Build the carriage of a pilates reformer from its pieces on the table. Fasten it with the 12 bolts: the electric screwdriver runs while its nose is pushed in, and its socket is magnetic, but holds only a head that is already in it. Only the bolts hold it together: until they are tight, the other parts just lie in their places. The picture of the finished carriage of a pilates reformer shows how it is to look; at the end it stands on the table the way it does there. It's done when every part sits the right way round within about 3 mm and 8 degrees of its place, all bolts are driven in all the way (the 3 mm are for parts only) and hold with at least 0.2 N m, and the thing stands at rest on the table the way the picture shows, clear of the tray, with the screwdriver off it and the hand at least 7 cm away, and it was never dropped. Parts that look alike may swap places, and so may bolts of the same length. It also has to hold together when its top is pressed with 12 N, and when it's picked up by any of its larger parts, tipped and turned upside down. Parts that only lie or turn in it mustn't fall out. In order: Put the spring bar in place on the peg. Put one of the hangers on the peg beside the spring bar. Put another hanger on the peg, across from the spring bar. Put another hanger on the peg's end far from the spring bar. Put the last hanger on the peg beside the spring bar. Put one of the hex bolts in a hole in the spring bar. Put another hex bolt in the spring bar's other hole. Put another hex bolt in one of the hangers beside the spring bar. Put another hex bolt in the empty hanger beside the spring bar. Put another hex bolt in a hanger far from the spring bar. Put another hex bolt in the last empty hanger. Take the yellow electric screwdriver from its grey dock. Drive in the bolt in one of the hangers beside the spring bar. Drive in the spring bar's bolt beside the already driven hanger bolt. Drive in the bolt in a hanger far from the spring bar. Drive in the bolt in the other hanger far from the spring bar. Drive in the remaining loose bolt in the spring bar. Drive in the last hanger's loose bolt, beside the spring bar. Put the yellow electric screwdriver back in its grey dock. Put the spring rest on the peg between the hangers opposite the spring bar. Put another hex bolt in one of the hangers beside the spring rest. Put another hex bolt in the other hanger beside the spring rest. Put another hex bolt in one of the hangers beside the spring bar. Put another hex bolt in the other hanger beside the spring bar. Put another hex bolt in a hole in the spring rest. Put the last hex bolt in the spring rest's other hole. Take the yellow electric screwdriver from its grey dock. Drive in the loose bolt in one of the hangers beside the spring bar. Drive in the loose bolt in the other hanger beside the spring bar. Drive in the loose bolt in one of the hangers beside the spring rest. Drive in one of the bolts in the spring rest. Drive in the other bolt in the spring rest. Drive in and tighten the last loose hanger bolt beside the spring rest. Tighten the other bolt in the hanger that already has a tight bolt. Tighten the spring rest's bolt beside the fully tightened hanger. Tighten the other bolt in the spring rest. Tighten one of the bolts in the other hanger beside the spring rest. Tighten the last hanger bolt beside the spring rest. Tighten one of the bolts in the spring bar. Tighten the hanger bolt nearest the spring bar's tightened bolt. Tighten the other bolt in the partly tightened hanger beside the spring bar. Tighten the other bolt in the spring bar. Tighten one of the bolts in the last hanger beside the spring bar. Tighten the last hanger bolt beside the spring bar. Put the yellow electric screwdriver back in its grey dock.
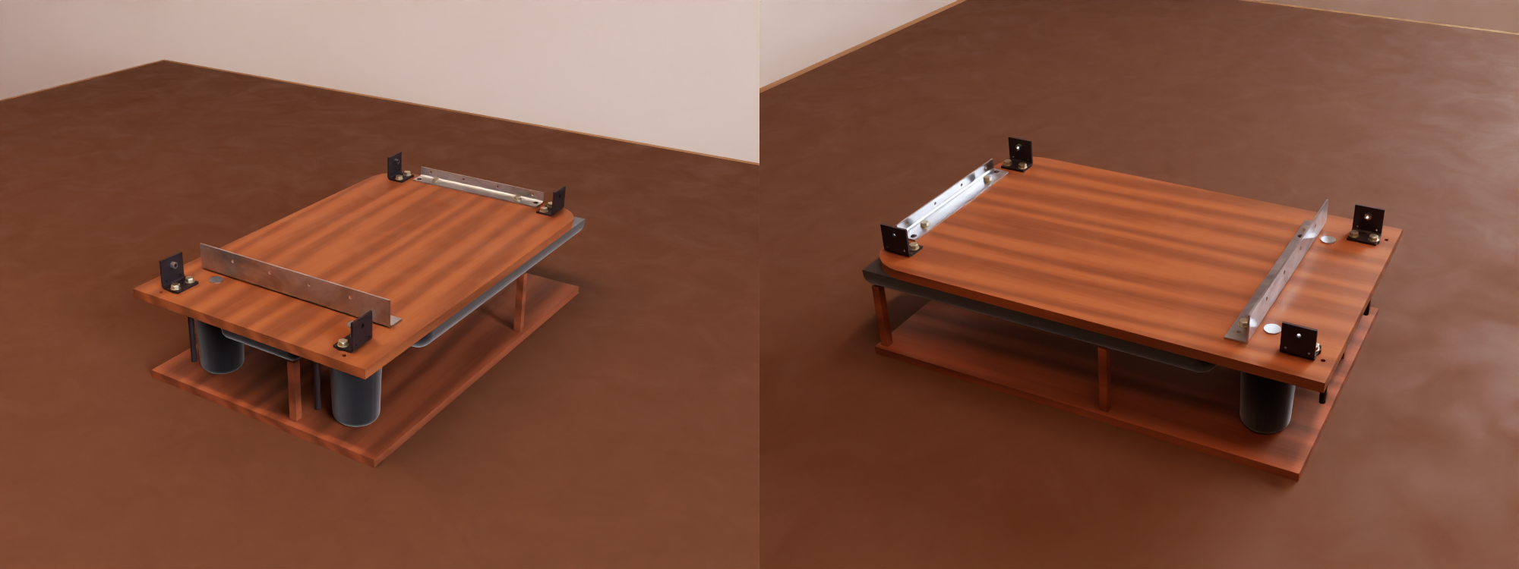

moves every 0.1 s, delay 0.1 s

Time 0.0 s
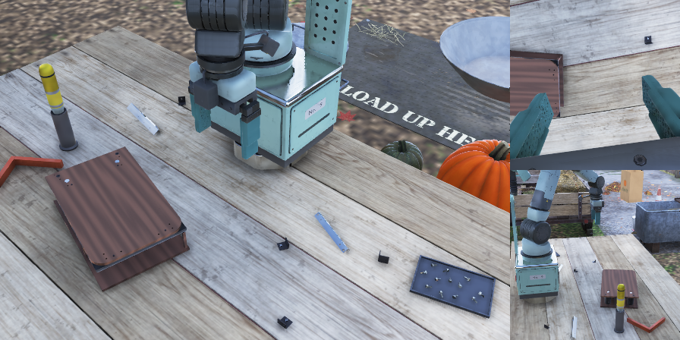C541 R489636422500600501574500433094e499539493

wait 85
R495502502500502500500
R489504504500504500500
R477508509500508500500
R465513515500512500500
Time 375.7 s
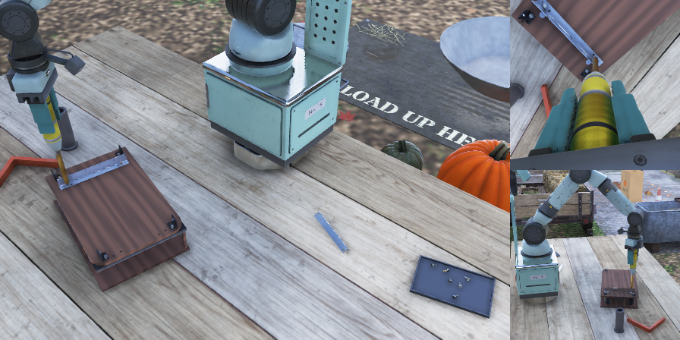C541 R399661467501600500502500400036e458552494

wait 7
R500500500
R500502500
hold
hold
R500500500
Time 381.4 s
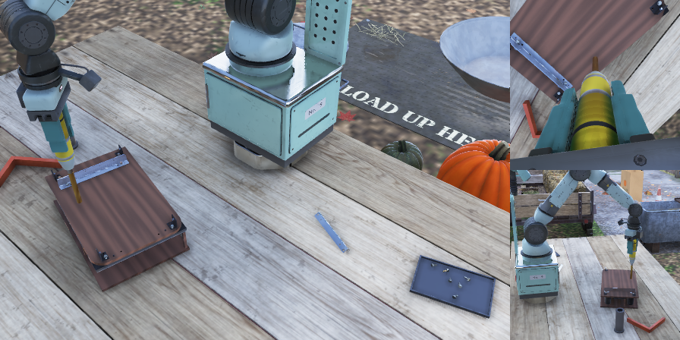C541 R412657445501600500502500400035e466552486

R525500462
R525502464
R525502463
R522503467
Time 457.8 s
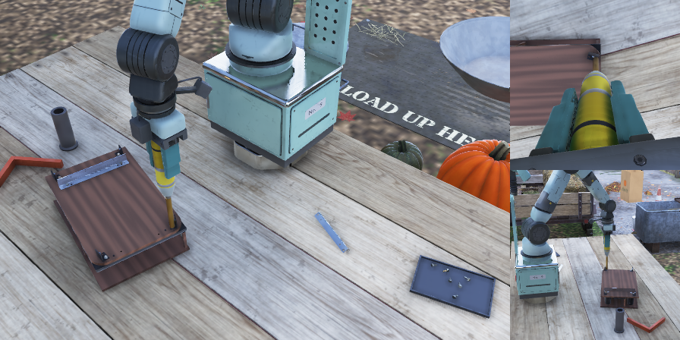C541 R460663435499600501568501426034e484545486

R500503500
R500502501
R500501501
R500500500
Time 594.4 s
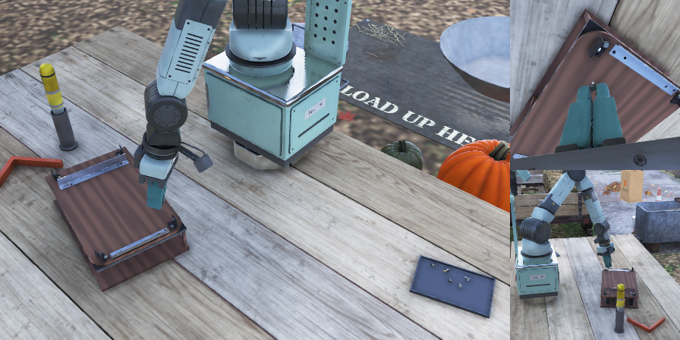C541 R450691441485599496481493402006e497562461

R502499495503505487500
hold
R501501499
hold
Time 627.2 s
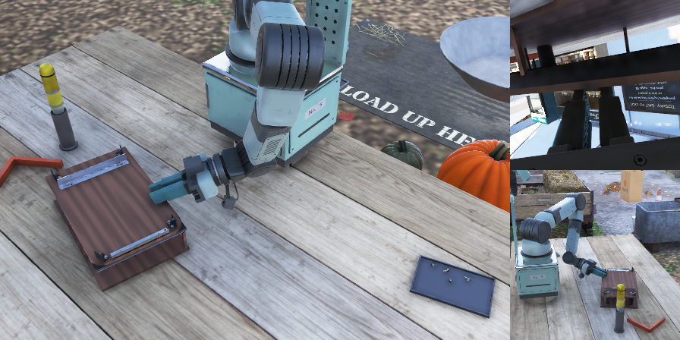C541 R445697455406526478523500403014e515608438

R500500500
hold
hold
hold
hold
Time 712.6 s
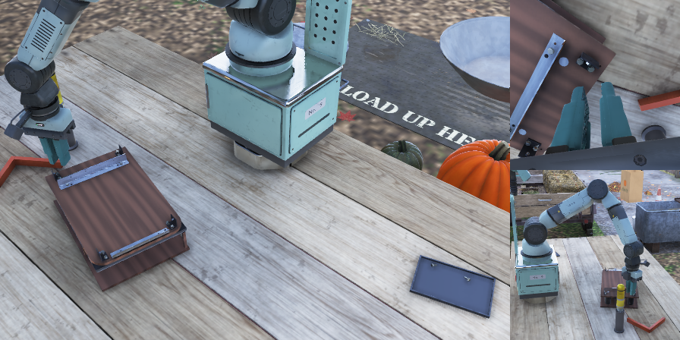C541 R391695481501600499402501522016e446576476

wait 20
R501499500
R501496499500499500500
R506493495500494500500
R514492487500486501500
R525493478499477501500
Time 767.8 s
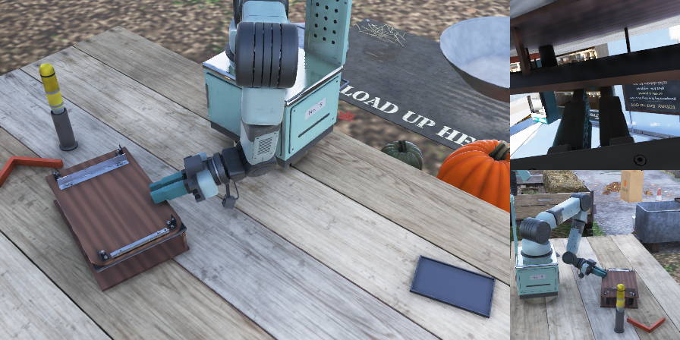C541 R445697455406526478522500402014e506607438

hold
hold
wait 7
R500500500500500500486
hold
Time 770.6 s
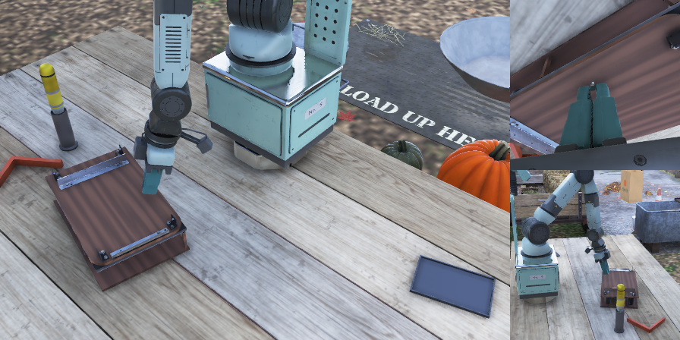C541 R444694455476597495522501402006e477559469

R492495483502520484500
R490496477501529492500
R490497471500534497500
R489497469500536500500
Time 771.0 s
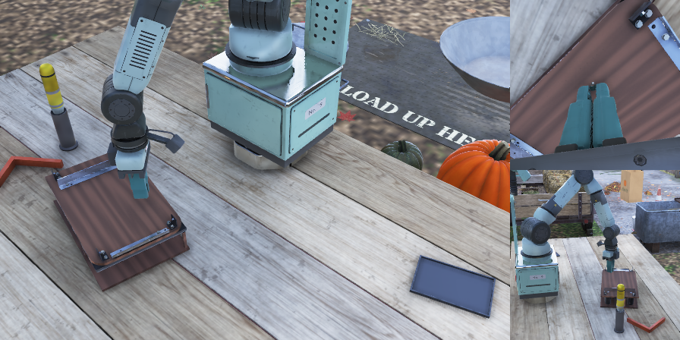C541 R441693449500600500496500400006e483564462

R489497470500536500500
R490499470500536500500
R489501469500536500500
R489503471500533501500
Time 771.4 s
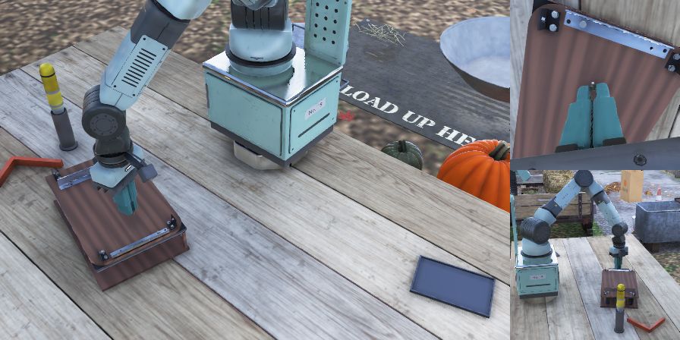C541 R437691436501600501447501415006e489572454

R490503474499528501500
R492503481499520500500
R495502488499511500500
R498501495500505500500
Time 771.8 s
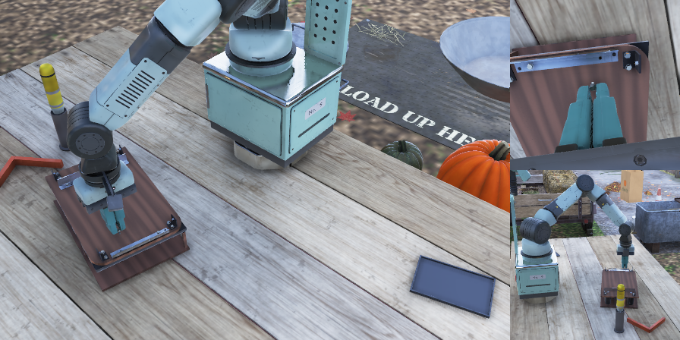C541 R433693426501600500419501442006e491581448

hold
hold
hold
hold
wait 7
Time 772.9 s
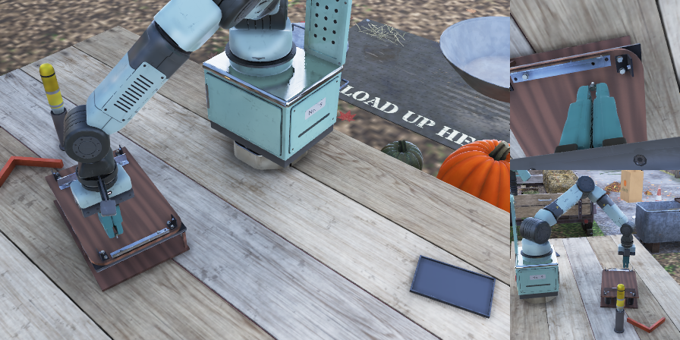C541 R432693425501600500416501445006e491582447

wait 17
R500501499
R500504498
R501508496
R502511495
R503512494
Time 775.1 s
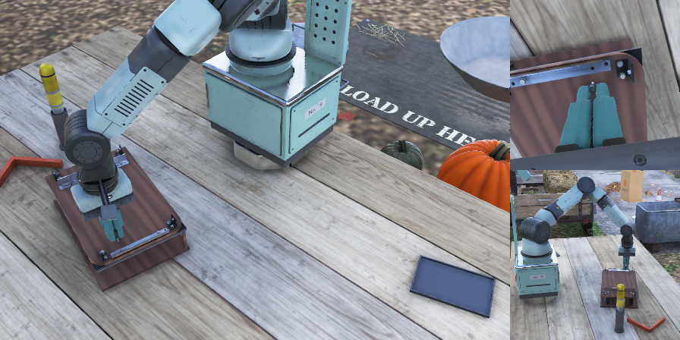C541 R433695424501600500416501445006e491583447

R503510495
R502506497
R501503498
hold
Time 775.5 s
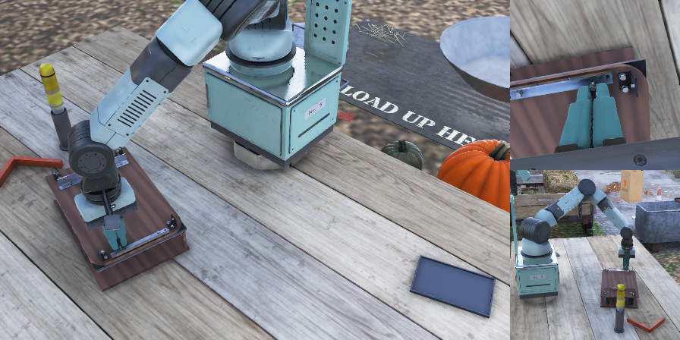C541 R434698422501600500416501445006e491586445

R500501500
R500501500
R500502500
R499502500
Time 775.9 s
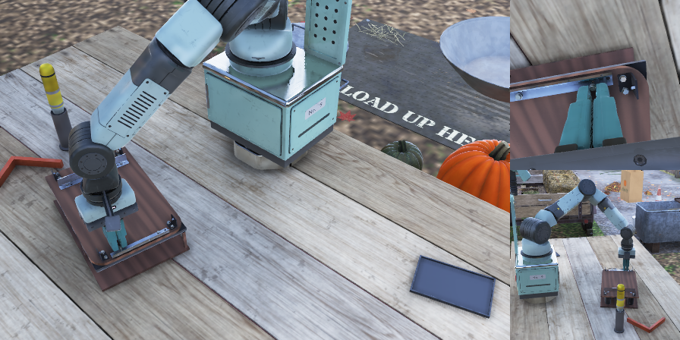C541 R434699422501600500416501445006e491586445

hold
hold
R500500500
hold
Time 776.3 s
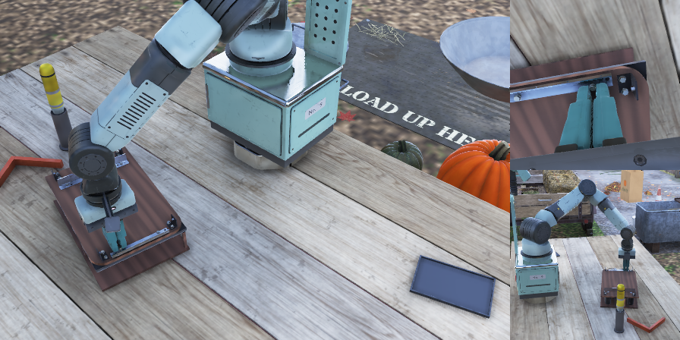C541 R434699422501600500416501445006e490587445

hold
hold
Re483487510
hold
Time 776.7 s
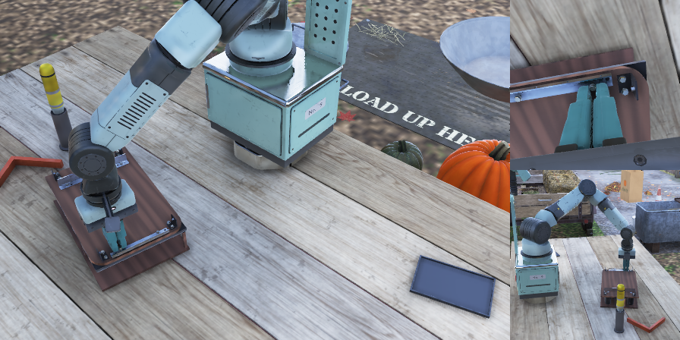C541 R434700422501600500416501445006e490587445

R500499500
hold
hold
R500501500
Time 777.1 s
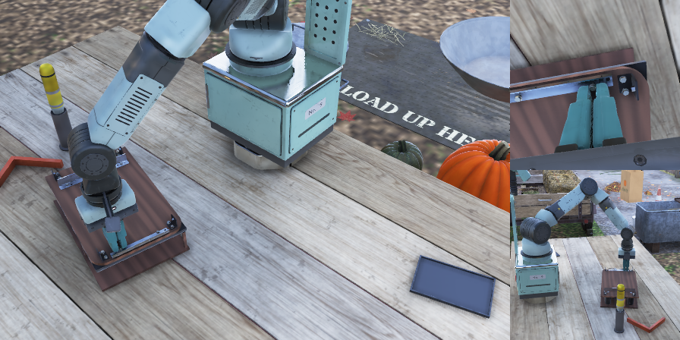C541 R434699422501600500416501445006e486583448

R500502500
R500502500
R500501500
R500501500
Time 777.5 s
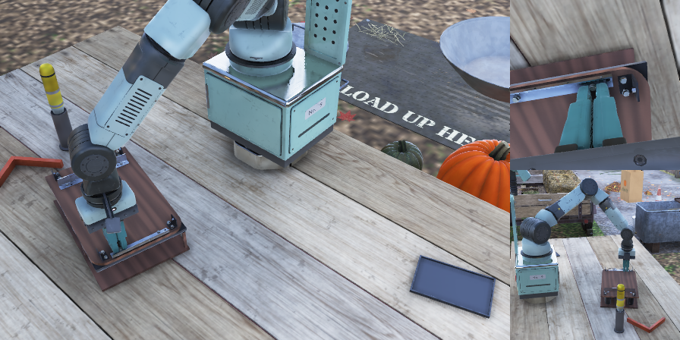C541 R434700422501600500416501445006e486584447

hold
hold
hold
hold
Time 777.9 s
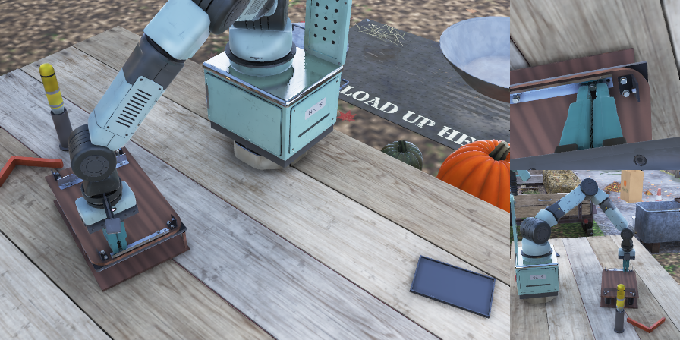C541 R434700422501600500416501445006e486584447

R500501500
hold
hold
hold
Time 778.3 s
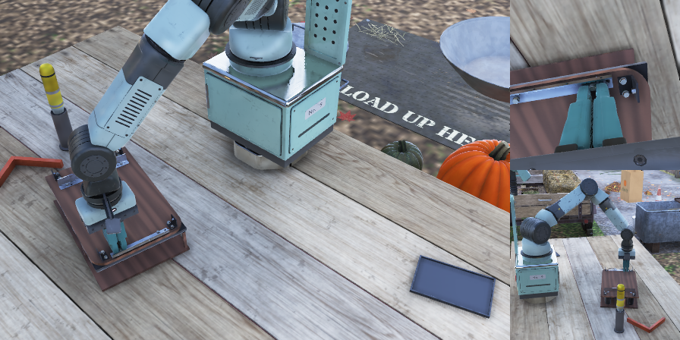C541 R434700422501600500416501445006e486584447

hold
hold
hold
Re489493506
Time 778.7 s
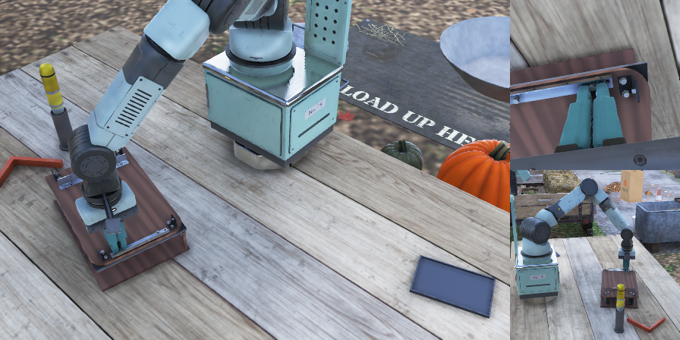C541 R434700422501600500416501445006e486584447

hold
hold
hold
R500501500500500500514
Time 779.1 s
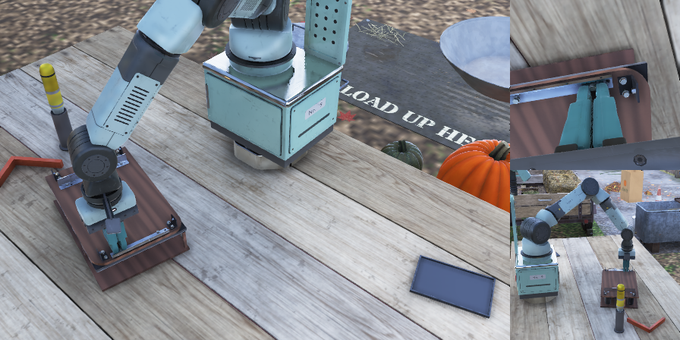C541 R434700422501600500416501445006e483582449

R500501500500500500510
hold
hold
R500500500
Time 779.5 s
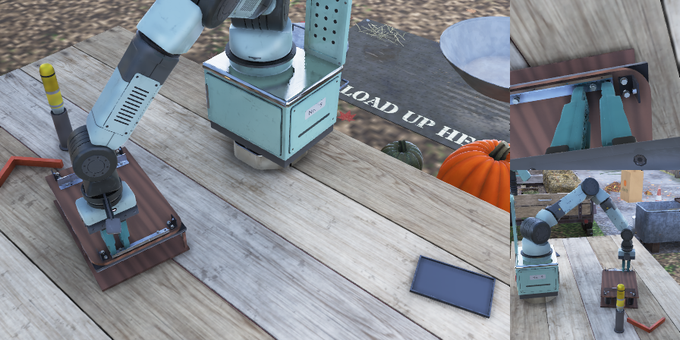C541 R434701422501600500416501445016e483582449

R500499501
R499497501
R498494503
R496490505
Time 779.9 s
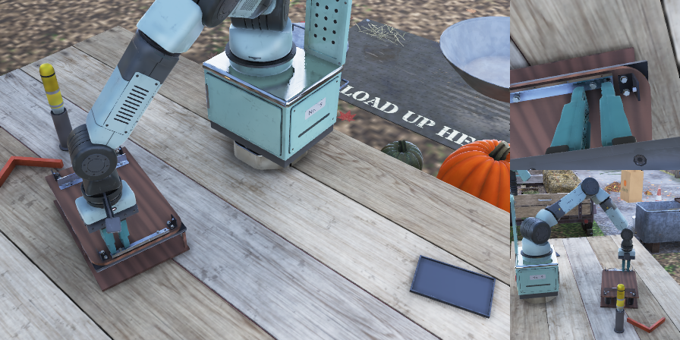C541 R433700422501600500416501445016e483582449

R496489506
R497490505
R498494504
hold
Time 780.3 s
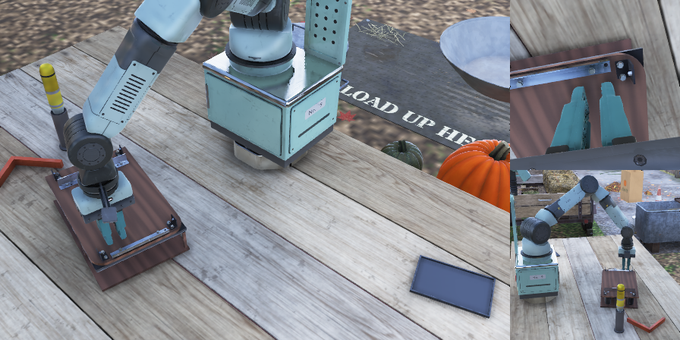C541 R432696424501600500416501445016e483579451

hold
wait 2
Re494497504
hold
hold
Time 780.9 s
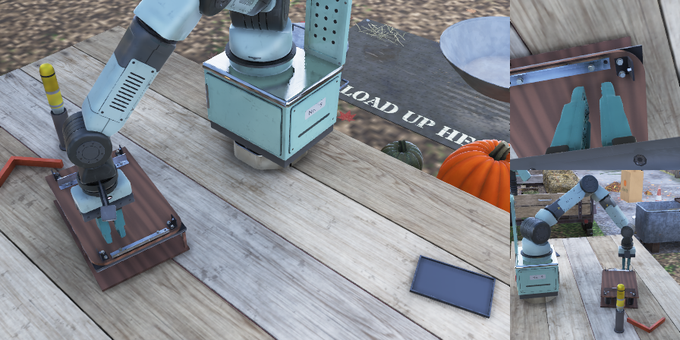C541 R432696425501600500416501445016e482578452

hold
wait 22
R499499502
R496497507
R492494516
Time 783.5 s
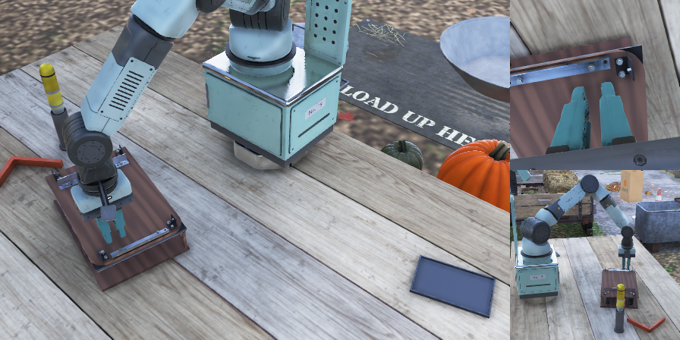C541 R432696425501600500416501445016e481578452

R486489528500501500500
R481486537500502500540
R476484543500502500540
R475483545500502500540
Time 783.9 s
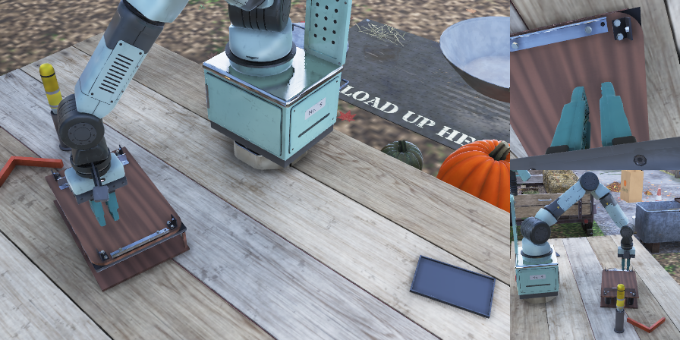C541 R427692435501600500416500446016e477572457

R474484546501501500531
R474485546501501500500
R475488546500502500500
R475488547500502500500
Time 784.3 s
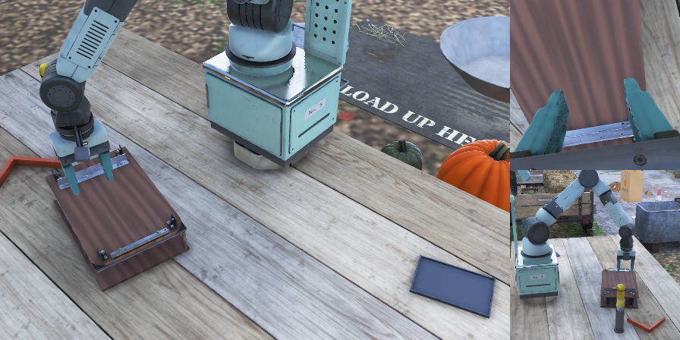C541 R416685453501600500415501448060e469566466

R476489547500502500500
R476489546
R476491547500502500500
R476493546
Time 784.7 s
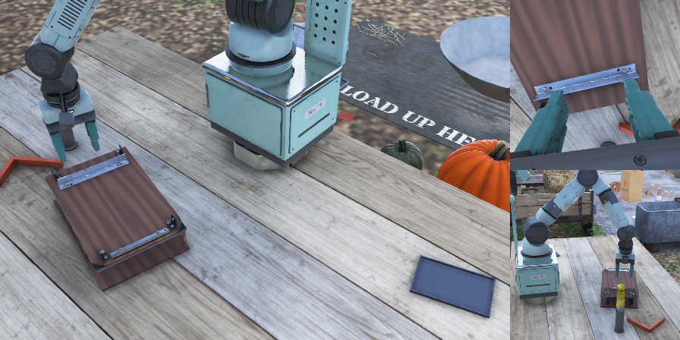C541 R406681473501600499413500450060e461561476

R475493547501502500500
R475494548
R475495547500502500500
R476497545
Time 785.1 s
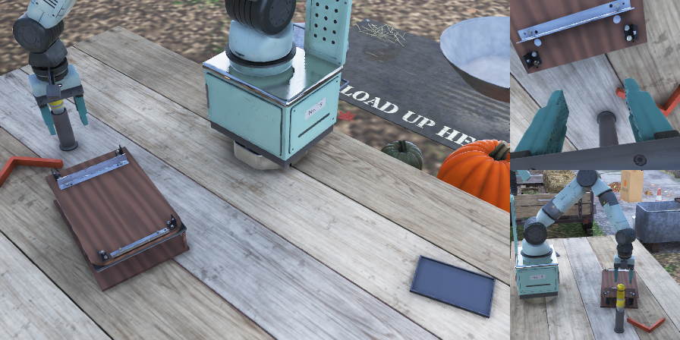C541 R396678491501600500412501452060e453561485

R479501539
R484505532
R490507520
R495507509
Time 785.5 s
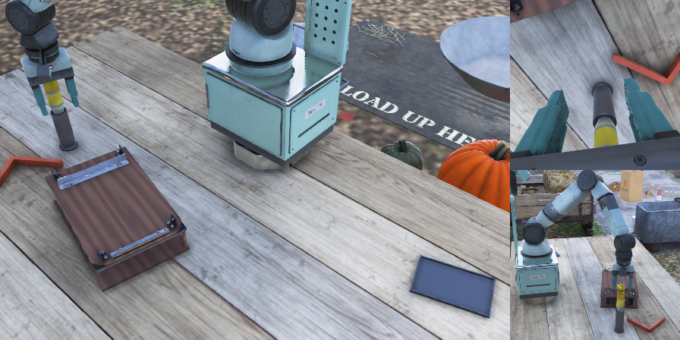C541 R388678508501600499412501453060e445563493

R498504503
R500502501
hold
hold
